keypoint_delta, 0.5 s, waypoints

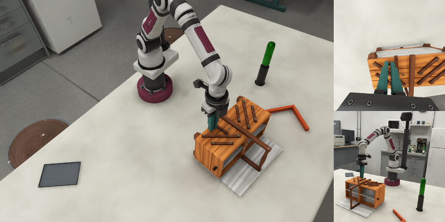R 116 748 527, 0 100 -1, 84 0 54, 6. Camera 921, -5 78 63, 100 6 0

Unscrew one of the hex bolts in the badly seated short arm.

R500501500519499493482499507
